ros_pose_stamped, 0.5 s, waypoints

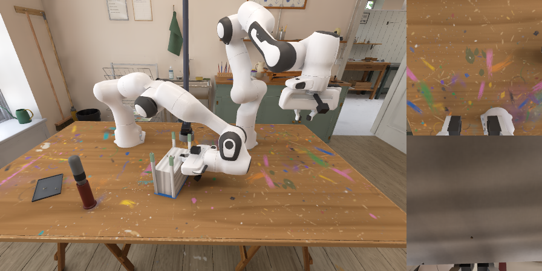R 419 20 134, -28 -96 -6, 96 -29 6, 6. L 430 491 330, 1 0 -100, 0 -100 0, 27. Camera 1107 109 591, -89 0 -45, -1 100 1
right_pose: {position: {x: 0.4188, y: 0.0195, z: 0.1337}, orientation: {x: 0.596, y: 0.419, z: -0.536, w: 0.426}}
right_gripper: {position: 0.0061}
left_pose: {position: {x: 0.4299, y: 0.4909, z: 0.3304}, orientation: {x: 1.000, y: -0.001, z: 0.003, w: 0.001}}
left_gripper: {position: 0.0273}

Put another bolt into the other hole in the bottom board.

right_pose: {position: {x: 0.4188, y: 0.0196, z: 0.1307}, orientation: {x: 0.595, y: 0.419, z: -0.536, w: 0.428}}
right_gripper: {position: 0.0000}
left_pose: {position: {x: 0.4299, y: 0.4910, z: 0.3304}, orientation: {x: 1.000, y: -0.001, z: 0.003, w: 0.001}}
